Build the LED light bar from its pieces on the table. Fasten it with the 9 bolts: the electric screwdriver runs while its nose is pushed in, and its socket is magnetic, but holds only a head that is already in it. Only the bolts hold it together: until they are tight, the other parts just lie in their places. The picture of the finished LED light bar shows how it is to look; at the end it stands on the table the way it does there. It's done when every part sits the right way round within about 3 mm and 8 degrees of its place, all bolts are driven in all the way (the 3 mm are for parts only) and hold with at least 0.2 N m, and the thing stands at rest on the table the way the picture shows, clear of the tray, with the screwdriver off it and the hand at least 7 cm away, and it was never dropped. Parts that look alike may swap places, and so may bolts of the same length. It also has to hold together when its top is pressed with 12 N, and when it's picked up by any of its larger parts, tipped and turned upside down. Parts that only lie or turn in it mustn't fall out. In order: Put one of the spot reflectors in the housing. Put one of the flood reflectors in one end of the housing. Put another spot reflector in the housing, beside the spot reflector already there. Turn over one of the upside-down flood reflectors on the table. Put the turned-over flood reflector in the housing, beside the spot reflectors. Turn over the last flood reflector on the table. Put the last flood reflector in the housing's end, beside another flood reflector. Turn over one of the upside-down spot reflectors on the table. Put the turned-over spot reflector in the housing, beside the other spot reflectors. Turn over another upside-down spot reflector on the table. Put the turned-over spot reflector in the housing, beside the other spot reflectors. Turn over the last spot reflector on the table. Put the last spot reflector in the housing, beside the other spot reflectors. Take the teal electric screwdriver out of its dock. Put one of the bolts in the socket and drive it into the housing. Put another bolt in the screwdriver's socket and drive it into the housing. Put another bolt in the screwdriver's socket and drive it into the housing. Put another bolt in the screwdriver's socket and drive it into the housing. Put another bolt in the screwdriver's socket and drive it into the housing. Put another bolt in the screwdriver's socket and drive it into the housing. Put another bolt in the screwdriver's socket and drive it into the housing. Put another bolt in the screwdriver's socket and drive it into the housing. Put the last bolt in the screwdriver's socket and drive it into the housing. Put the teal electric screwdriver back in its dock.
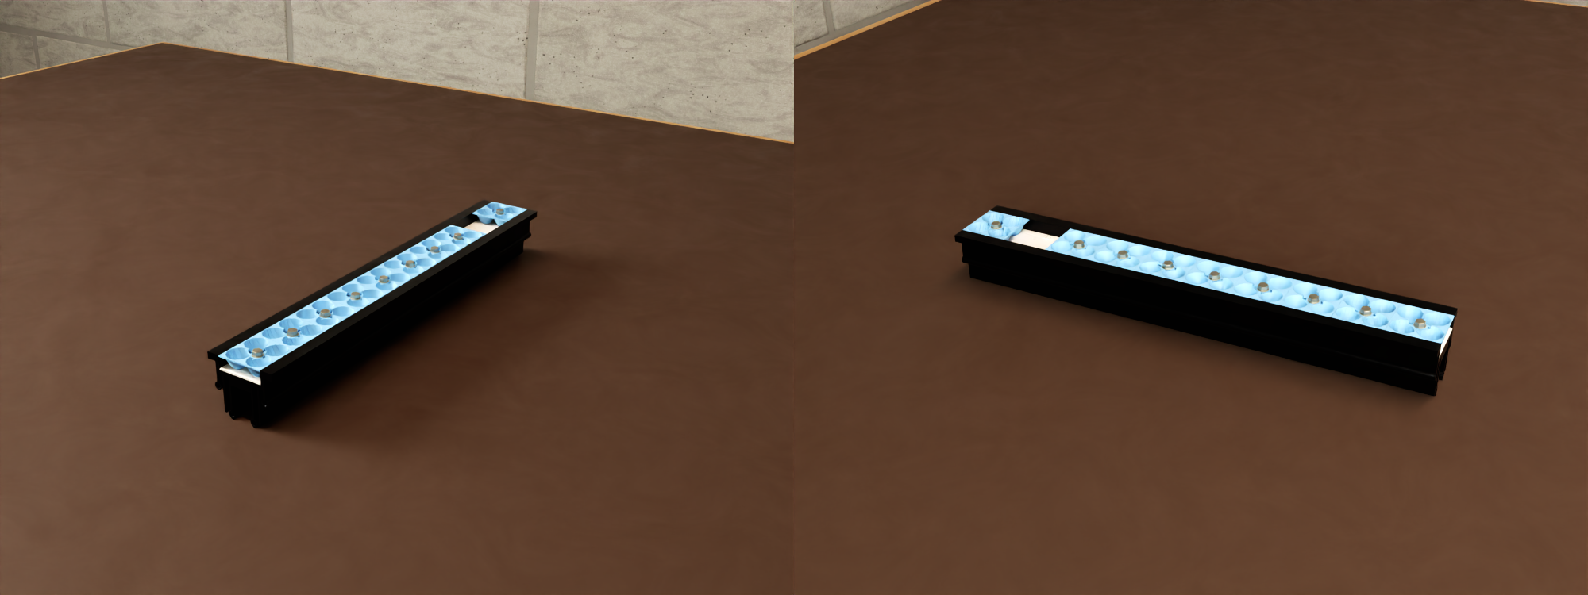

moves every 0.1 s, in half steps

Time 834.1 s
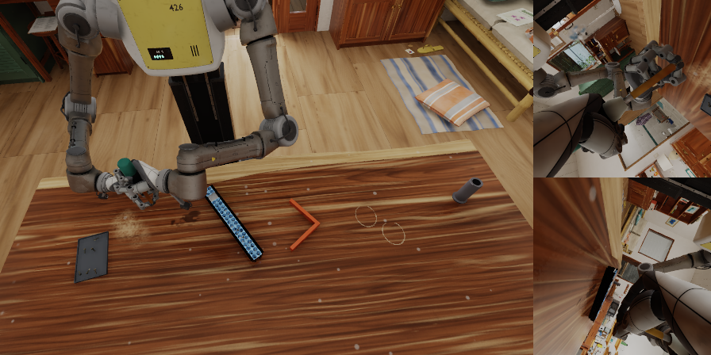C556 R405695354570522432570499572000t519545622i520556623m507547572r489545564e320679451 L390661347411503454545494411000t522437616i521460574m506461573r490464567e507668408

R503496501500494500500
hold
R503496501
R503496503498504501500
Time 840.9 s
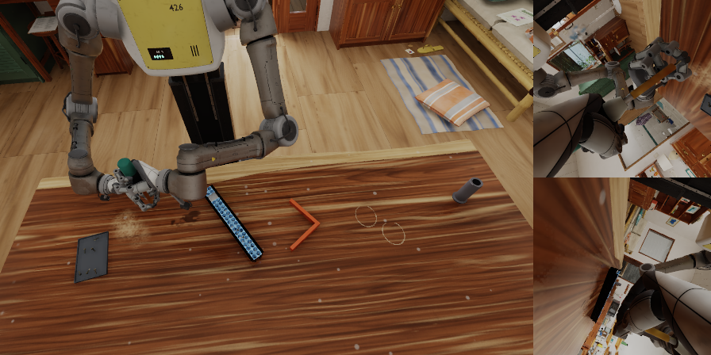C556 R405698354570522432570499571000t519546623i520555623m507547575r489544567e320679451 L390661347411503454545494411000t522437616i521460574m506461573r490464567e507668408

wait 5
Li501493487m500489490
hold
hold
hold
hold
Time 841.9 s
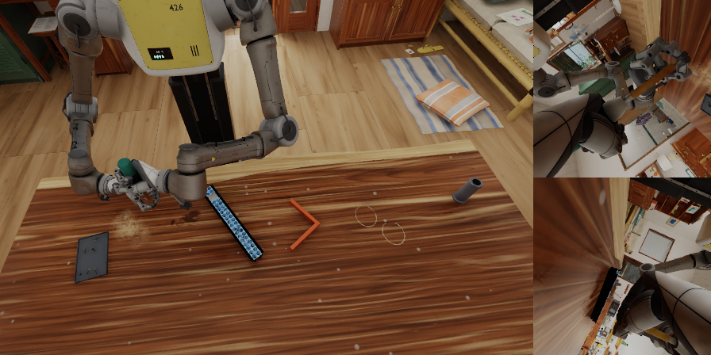C556 R405698354570522432570499571000t519546623i520555623m507547575r489544567e320679451 L390661348411503454545494411000t522437616i522460574m506461573r490464567e507668408

hold
hold
hold
hold
hold
Li500493487
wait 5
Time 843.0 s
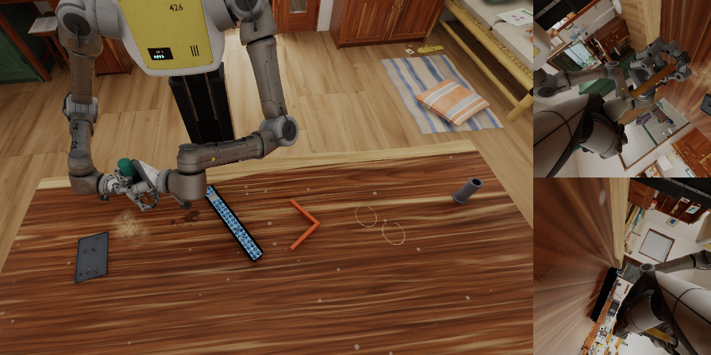C556 R405698354570522432570499571000t519546623i520555623m507547575r489544567e320679451 L390661347411503454545494411000t522437616i521460574m506461573r490464567e507668408

hold
hold
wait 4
L512492498
L523486495502498499500
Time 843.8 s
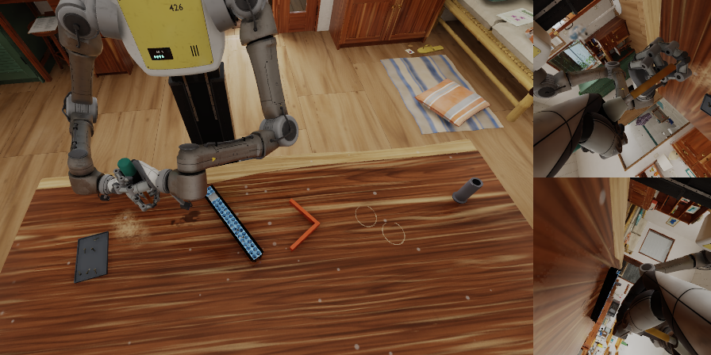C556 R405698354570522432570499571000t519546623i520555623m507547575r489544567e320679451 L391660347411503454546494411000t522437616i521460574m506461573r490464567e508668408

L549486491504496499500e535490504
L575490487504494499500
R499500504t500502499i500499500m500500501r500500501 L596498484502494499500
R495504506501500502500t500501499i500499500m500500502r500499503 L600502483500494500500e558494524
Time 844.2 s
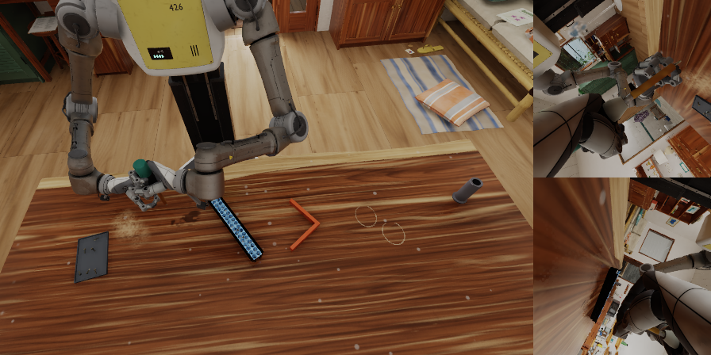C556 R405698354570522432570499571000t519546623i520555623m507547575r489544567e320679451 L405659344413504451549496413000t522437616i521460574m506461573r490464567e517667411

R486506502504500505500t499496500i499504501m500499504r500499504 L600506483
R479508494509502510500t499494500i499507501r500499504 L600508483500496500500m500489491
R474508479516504518500t499495500i499506500m500500502r500500502 L601510483500494500500
R470506465521504525500m500501502 L603512482499494498500i501493487e548488525
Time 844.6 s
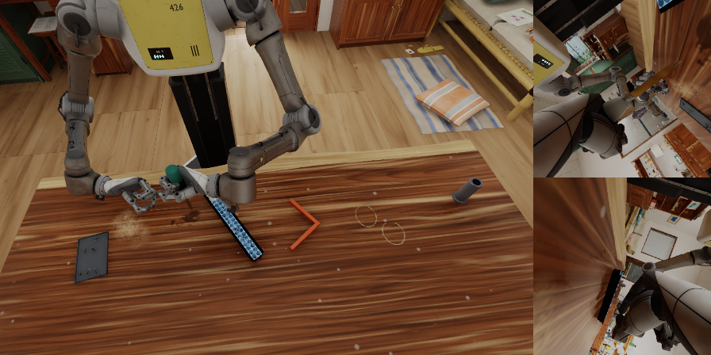C556 R401701352567532433571499570000t518541623i519561624m507546579r489543571e317677449 L426661340415503447552496415000t522437616i521460574m506461573r490464567e528666417

R469502455523506526500 L603510482499494498500
R470500451526508528500 L604510484502494499500
R472500452526508528500 L597512488502494499500e536488522
R470500453526508528500 L586516492
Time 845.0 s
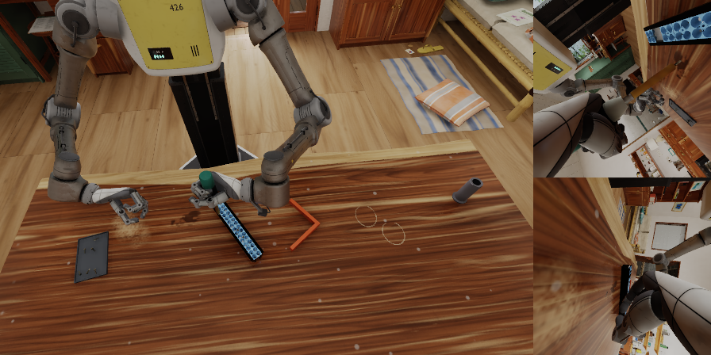C556 R394702342555555438574501567000t518540623i519562624m507547580r489543571e312671435 L448664336417504444556496417000t522437616i522460574m506461573r490464567e537664422

R470502453527506527500 L559524494500496500500
R470502451527506527500 L532532496
R470502453527508525500 L512530498e496502499
R469502455527508525500 L504522499
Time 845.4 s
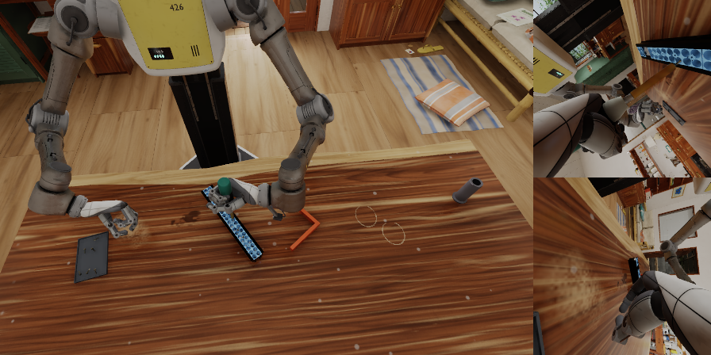C556 R387705333540576449577502564000t518540623i519562624m507547580r489543571e311664419 L456670335418503442557496418000t522437616i522460574m506461573r490464567e538664425

R468500453527508525500 L500510500
R470500451527508525500 Li500493487
R470500451529508524500
R472500450529508524500
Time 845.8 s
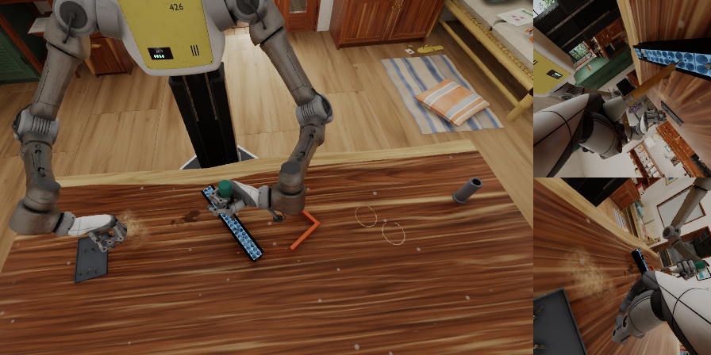C556 R379706323523590464580503560000t518540623i519562624m507547580r489543571e314657403 L456672335418503442558496418000t522437616i521460574m506461573r490464567e538665425

R472502450529510524500
R472504452529510524500
R472506452528508523500
R472508450528508523500
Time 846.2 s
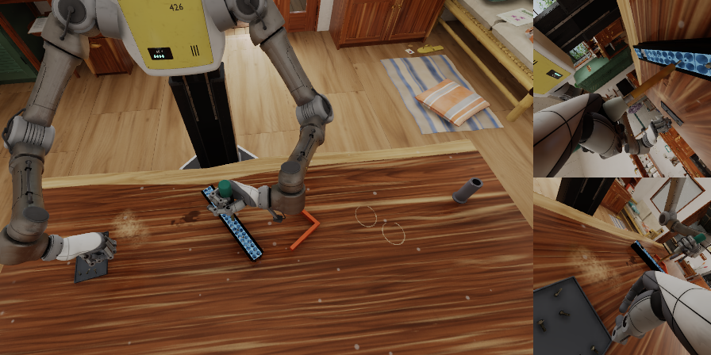C556 R372708313506598483583504556000t518540623i519562624m507547580r489543571e324648387 L456672335418503442558496418000t522437616i521460574m506461573r490464567e538664425

R472508452526508523500
R475508455524508522500
R481504468518506517500
R490502480512504511500
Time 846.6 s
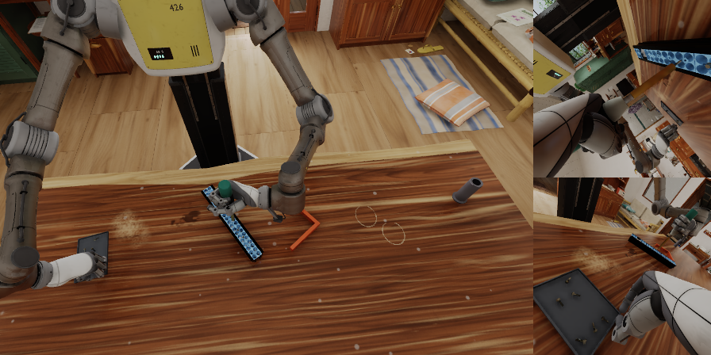C556 R366710304492600502585506552000t518540623i519562624m507547580r489543571e340638371 L456672335418503442558496418000t522437616i521460574m506461573r490464567e538665425

R494500494
hold
R499498504499500503500
hold
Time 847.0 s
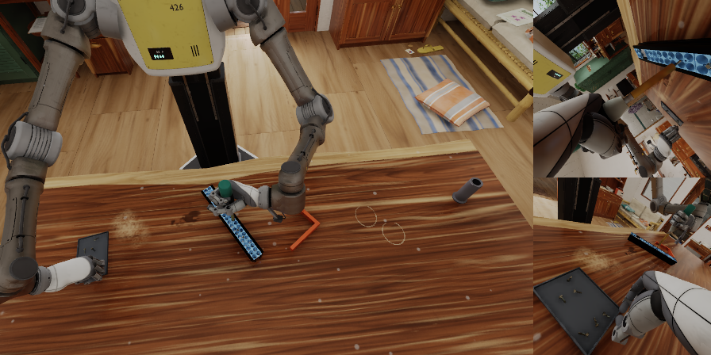C556 R365711303490599504586507551000t518540623i519562624m507547580r489543571e345636369 L456672335418503442557496418000t522437616i521460574m506461573r490464567e538665425

hold
hold
hold
hold
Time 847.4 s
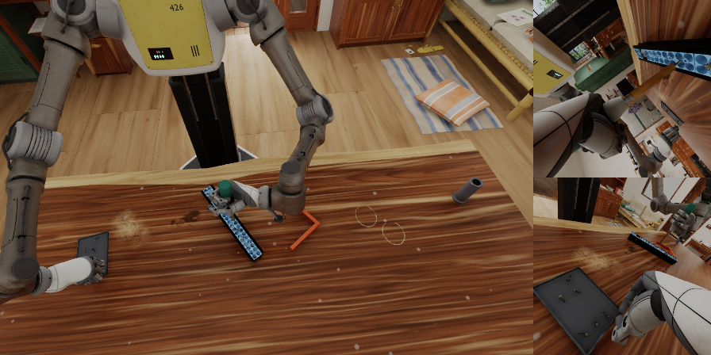C556 R365711303489599504585507551000t518540623i519562624m507547580r489543571e345636368 L456672335418503442557496418000t522437616i521460574m506461573r490464567e538665425

hold
hold
hold
Li501493487
hold
hold
hold
Lm499490490
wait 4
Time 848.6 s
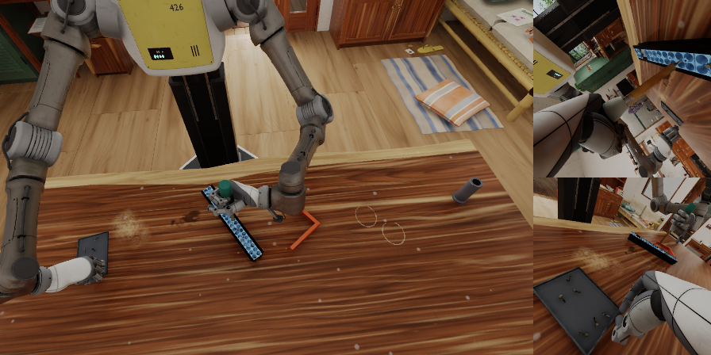C556 R365711303489599504585507551000t518540623i519562624m507547580r489543571e345636368 L456672335418503442557496418000t522437616i522460574m505461573r490464567e538665425

hold
Li500493487
Lm500489491
hold
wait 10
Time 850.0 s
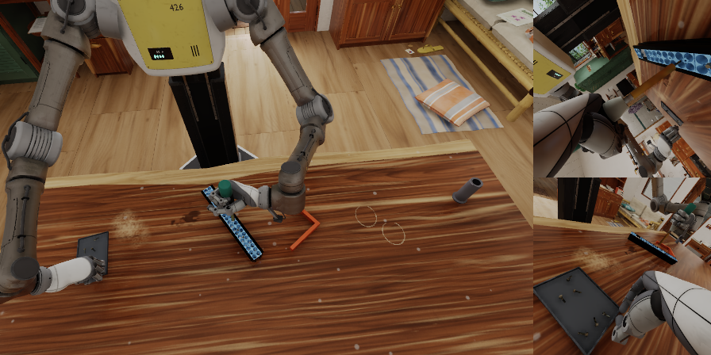C556 R365711303489599504585507551000t518540623i519562624m507547580r489543571e345636368 L456672335418503442557496418000t522437616i521460574m506461573r490464567e538665425

Lm501489491
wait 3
Li501493487
hold
Lm500489491
Lr500491491
hold
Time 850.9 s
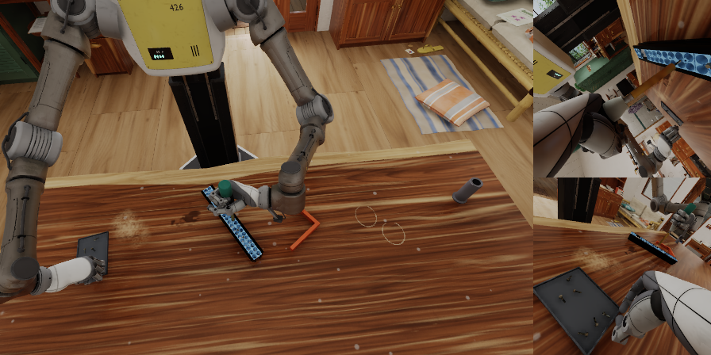C556 R365711303489599504585507551000t518540623i519562624m507547580r489543571e345636368 L456672335418503442557496418000t522437616i522460574m506461573r490464567e538665425

Lm499489490
hold
Lr499491492
hold
Li500493487m500489491
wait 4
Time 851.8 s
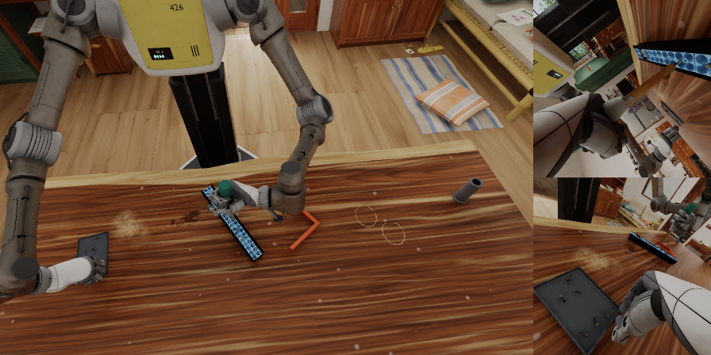C556 R365711303489599504585507551000t518540623i519562624m507547580r489543571e345636368 L456672335418503442557496418000t522437616i521460574m506461573r490464567e538665425

hold
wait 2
L499498503
L496502499r499491492
L494508495
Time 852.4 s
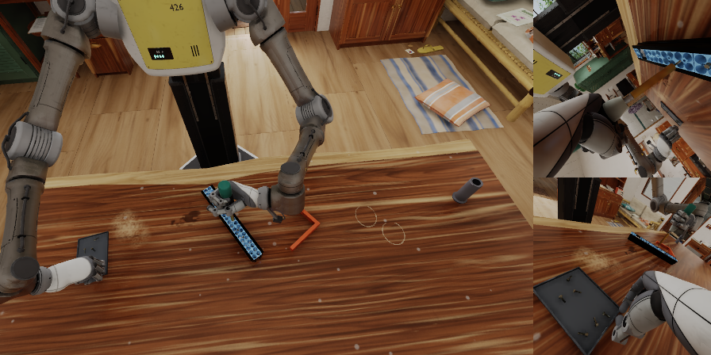C556 R365711303489599504585507551000t518540623i519562624m507547580r489543571e345636368 L456672334418503442557496418000t522437616i521460574m506461573r490464567e538665425

L495506497
L498502501
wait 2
L499498503
hold
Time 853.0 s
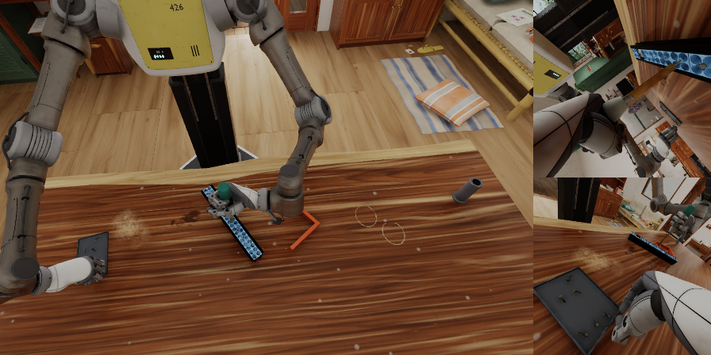C556 R365711303489599504585507551000t518540623i519562624m507547580r489543571e345636368 L455674334418503442557496418000t522437616i521460574m506461573r490464567e537665424

L498500501
L499500503
hold
L499500503
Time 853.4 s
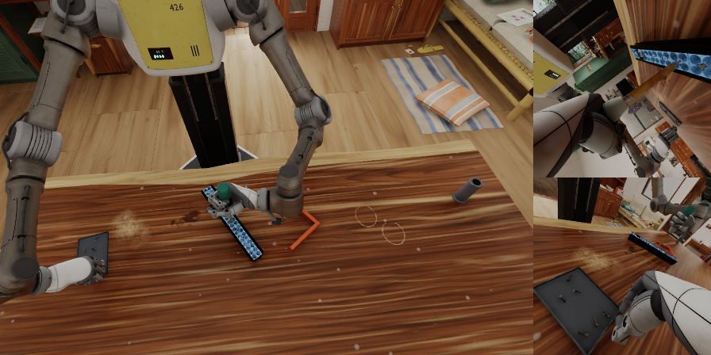C556 R365711303489599504585507551000t518540623i519562624m507547580r489543571e345636368 L455674334418503442557496418000t522437616i521460574m506461573r490464567e536665424

L501500502
hold
hold
L501498502
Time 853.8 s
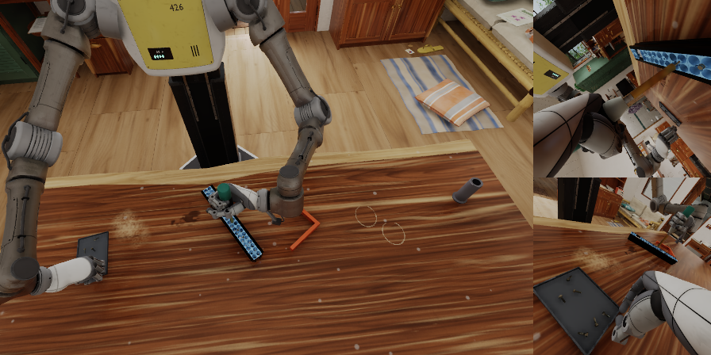C556 R365711303489599504585507551000t518540623i519562624m507547580r489543571e345636368 L455674334418503442557496418000t522437616i521460574m506461573r490464567e536665424

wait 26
Li501493487
hold
hold
hold
hold
hold
hold
hold
hold
hold
Lr499491493
hold
hold
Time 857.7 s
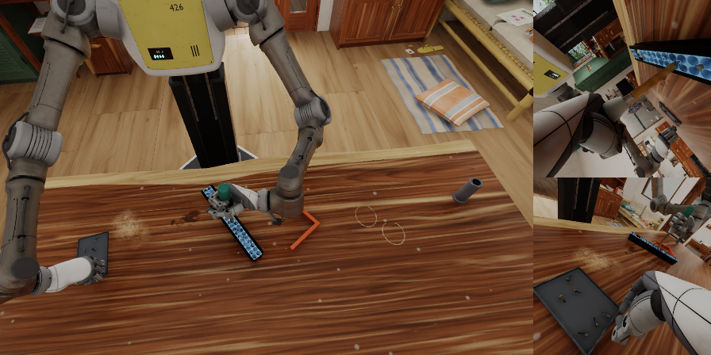C556 R365711303489599504585507551000t518540623i519562624m507547580r489543571e345636368 L455674334418503442557496418000t522437616i522460574m506461573r490464567e536665424

hold
Lr499491492
hold
hold
hold
hold
hold
Li500493487
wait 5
L501500502
L501504502
L498504501
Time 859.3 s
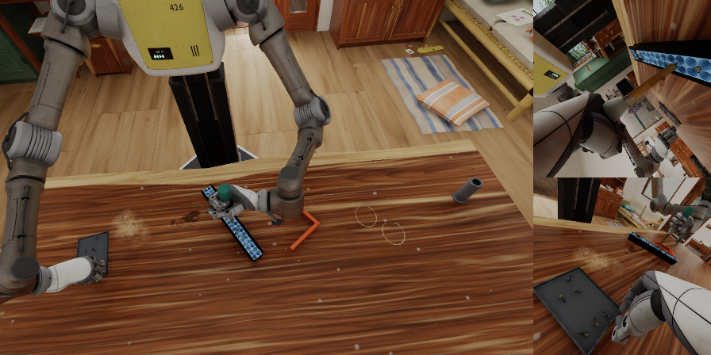C556 R365711303489599504585507551000t518540623i519562624m507547580r489543571e345636368 L455675334418503442558496418000t522437616i521460574m506461573r490464567e536665424

hold
L500498500
L500498500
L502500499
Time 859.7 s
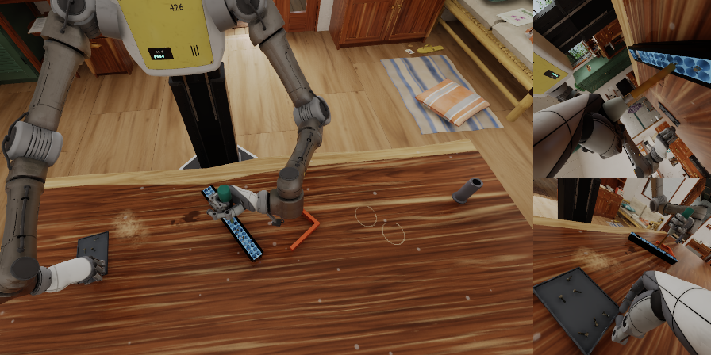C556 R365711303489599504585507551000t518540623i519562624m507547580r489543571e345636368 L455676333418503442558496418000t522437616i521460574m506461573r490464567e536666424

Lr499491491
L502498499
L502498499
L498498501
L497498503
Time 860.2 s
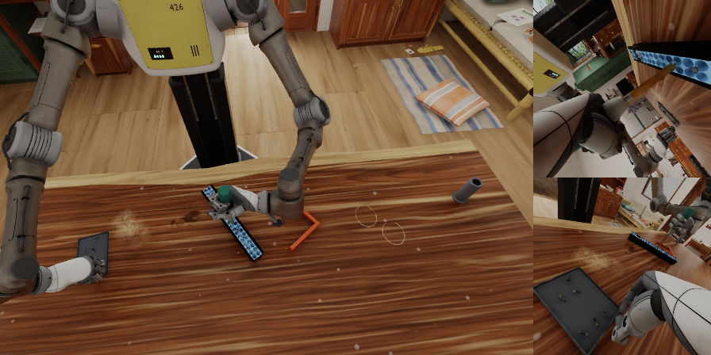C556 R365711303489599504585507551000t518540623i519562624m507547580r489543571e345636368 L455676333419504442558497418000t522437616i521460574m506461573r490464567e535665424

L494498506
L494498508
L494498508r500491492
hold
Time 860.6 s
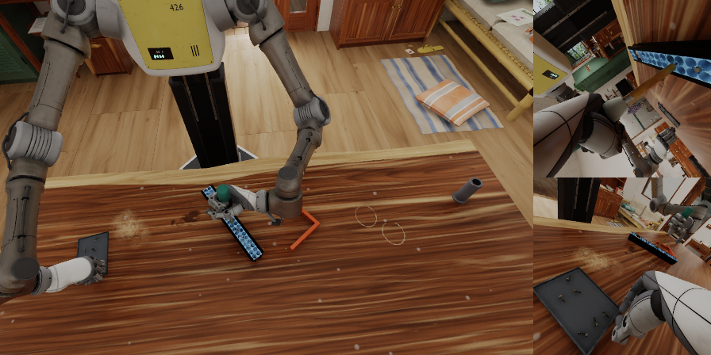C556 R365711303489599504585507551000t518540623i519562624m507547580r489543571e345636368 L454676334418504442557495418000t522437616i521460574m506461573r490464567e536666424

hold
L503498501
L504498499
hold
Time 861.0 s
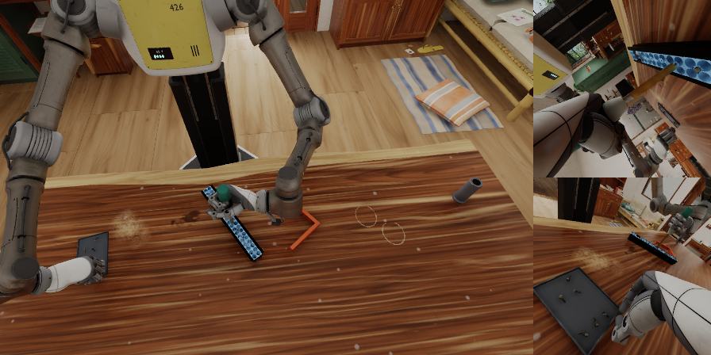C556 R365711303489599504585507551000t518540623i519562624m507547580r489543571e345636368 L455676334418504443557495418000t522437616i521460574m506461573r490464567e536666424

L500500500
L500504500
hold
L499504503
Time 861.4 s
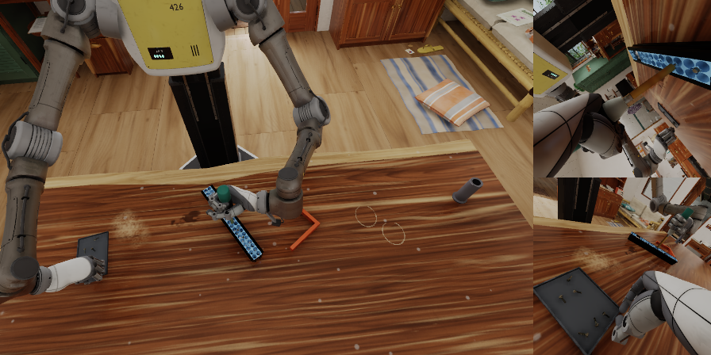C556 R365711303489599504586507551000t518540623i519562624m507547580r489543571e345636368 L455676334418504442557496418000t522437616i521460574m506461573r490464567e535666424

L501504502
hold
Lr499491492
L501504502
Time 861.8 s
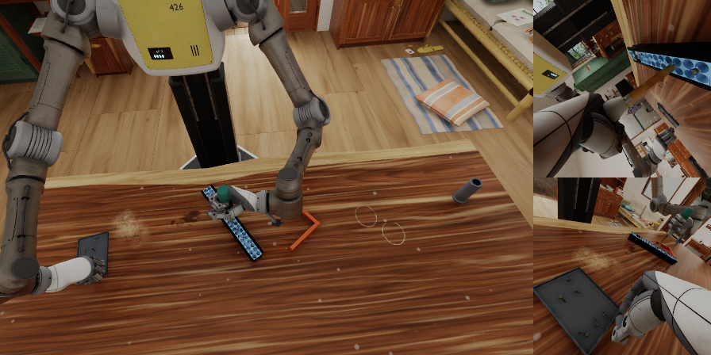C556 R365711303489599504586507551000t518540623i519562624m507547580r489543571e345636368 L455676333418505442557496418000t522437616i521460574m506461573r490464567e535666424

Lm500490490
hold
L503504501i501493488
hold
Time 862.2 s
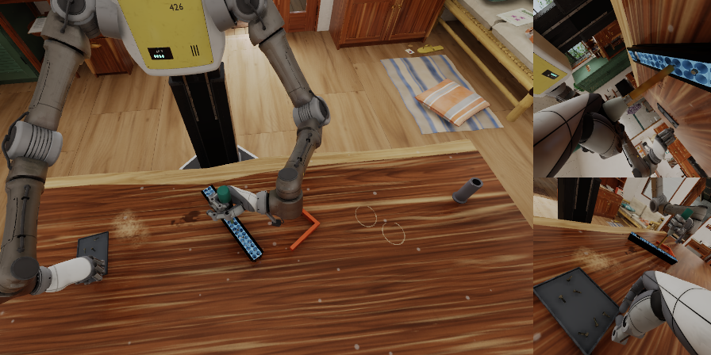C556 R365711303489599504586507551000t518540623i519562624m507547580r489543571e345636368 L455677333418505442557496418000t522437616i521460574m506461573r490464567e535666424

L501504502
hold
L501504504
L501504504
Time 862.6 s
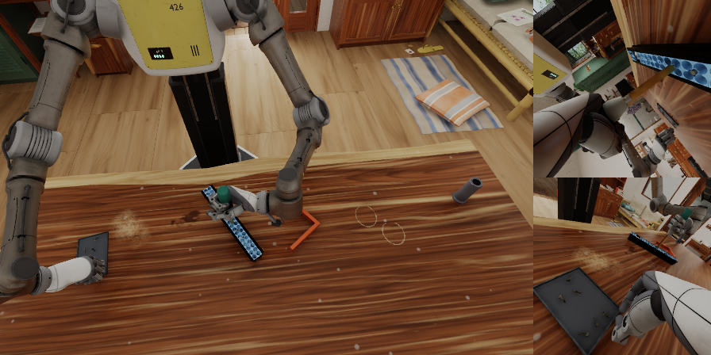C556 R365711303489599504585507551000t518540623i519562624m507547580r489543571e345636368 L455677334418505442557496418000t522437616i522460574m506461573r490464567e535666424

hold
L501506502
hold
hold
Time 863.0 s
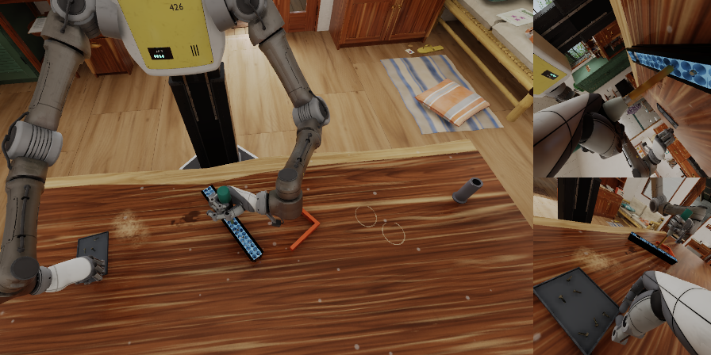C556 R365711303489599504585507551000t518540623i519562624m507547580r489543571e345636368 L455677333418505442557496418000t522437616i522460574m506461573r490464567e535666424

hold
Li501493487
hold
L501504502
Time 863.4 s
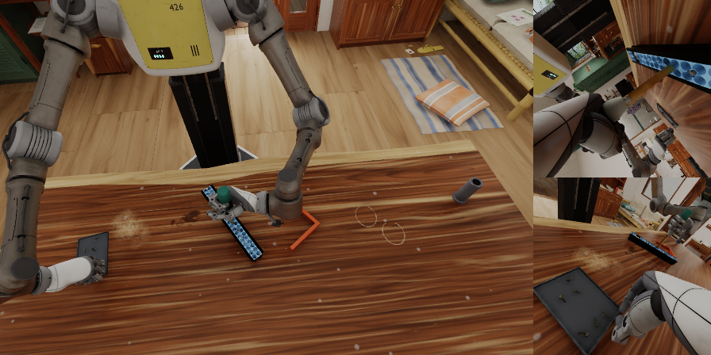C556 R365711303489599504586507551000t518540623i519562624m507547580r489543571e345636368 L455677333418505442557496418000t522437616i522460574m506461573r490464567e535666424

Lm500489491
hold
L501506502
Li500493487
